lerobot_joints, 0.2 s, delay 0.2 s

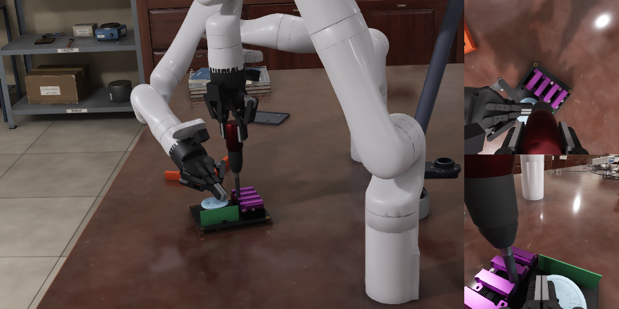R joints -12 80 -55 80 -1 63 114, 411 14 825, -61 64 -47, 73 69 1, 0. L joints 28 26 -24 95 9 61 -111, 367 12 968, -3 -3 -100, -84 54 1, 37. Camera 175 1571 1524, 12 -92 -36, -99 -10 -7
{"right_j1.pos": -11.5, "right_j2.pos": 79.6, "right_j3.pos": -55.2, "right_j4.pos": 79.8, "right_j5.pos": -1.4, "right_j6.pos": 62.7, "right_j7.pos": 113.6, "right_grip.pos": 0, "left_j1.pos": 27.8, "left_j2.pos": 25.9, "left_j3.pos": -23.8, "left_j4.pos": 95.2, "left_j5.pos": 9.0, "left_j6.pos": 61.0, "left_j7.pos": -110.7, "left_grip.pos": 44}

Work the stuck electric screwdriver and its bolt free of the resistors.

{"right_j1.pos": -11.0, "right_j2.pos": 80.2, "right_j3.pos": -53.7, "right_j4.pos": 80.2, "right_j5.pos": -0.1, "right_j6.pos": 60.6, "right_j7.pos": 113.5, "right_grip.pos": 0, "left_j1.pos": 27.4, "left_j2.pos": 24.9, "left_j3.pos": -24.1, "left_j4.pos": 93.6, "left_j5.pos": 8.3, "left_j6.pos": 63.0, "left_j7.pos": -110.1, "left_grip.pos": 32}
